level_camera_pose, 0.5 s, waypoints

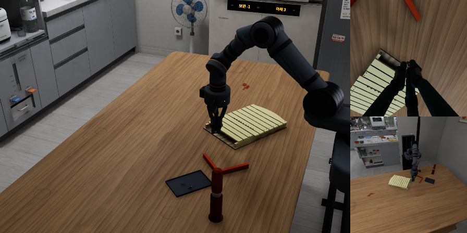R 150 874 1435, 1 100 9, -89 5 -46, 10. Base. Camera 945, -1 49 87, 100 2 0
R538719609501600509411505454010 B500500500

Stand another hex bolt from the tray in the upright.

R553720642499600501444500417009
